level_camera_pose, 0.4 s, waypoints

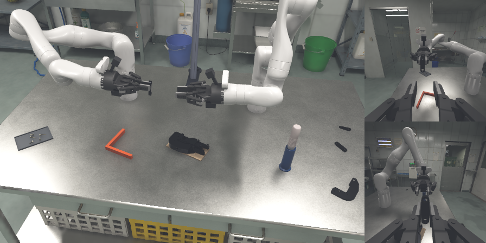R -136 640 974, 98 7 -16, -16 -4 -99, 15. L 4 659 960, -99 7 16, 16 2 99, 33. Camera 978, 0 64 77, 100 0 0
R466660494598507484484496401015 L501665490401507516516502599033

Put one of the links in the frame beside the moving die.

R467657496599500484484499401000 L489664492401500515515500599033
